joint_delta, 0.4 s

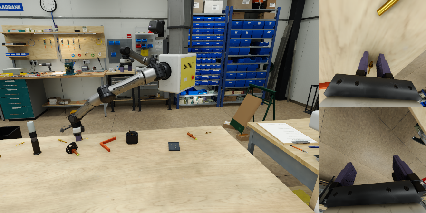R joints 88 5 -64 83 84 -115 76, 516 40 470, 0 0 -100, 0 100 0, 94. L joints 64 48 -112 37 -65 52 37, 527 593 14, 0 0 -100, 80 -60 0, 24. Torso joints 410. Base. Camera -691 1305 689, 53 -79 -32, -83 -55 -1

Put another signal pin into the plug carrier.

L499500500500500499500476 B500500500
